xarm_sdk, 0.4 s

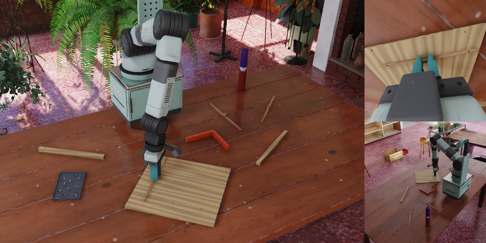R 399 -153 28, 0 0 -100, -71 71 0, 17. Camera 1553 -698 1068, -73 42 -54, 48 88 2
arm.set_servo_cartesian([399.0, -153.2, 27.9, 179.7, 0.1, -135.0])
arm.set_gripper_position(150)

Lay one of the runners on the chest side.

arm.set_servo_cartesian([397.6, -153.5, 26.9, 179.7, 0.1, -135.0])
arm.set_gripper_position(242)
